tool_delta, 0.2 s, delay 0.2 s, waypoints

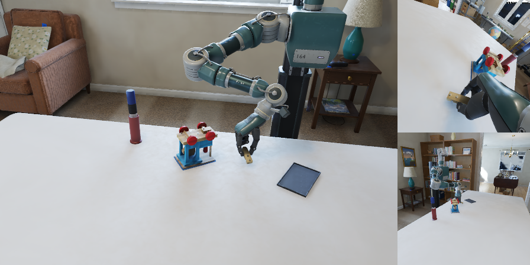R 177 623 915, 3 99 -14, -97 0 -23, 6, tips 15 32 124, 16 62 125, 7 45 63, -10 43 56, -22 41 51. Base. Camera 662, 1 51 86, 100 -1 0

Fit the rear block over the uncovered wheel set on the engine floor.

R501500495500500499494t501512497i502488496m500500500r500500500l501499500 B500499500
